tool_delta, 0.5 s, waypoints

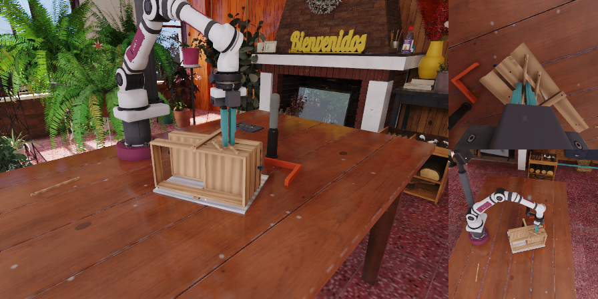R 9 231 659, 0 100 0, -94 0 -35, 6. Camera 395, 0 36 93, 100 1 0

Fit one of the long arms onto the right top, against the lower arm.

R500500502500500500515
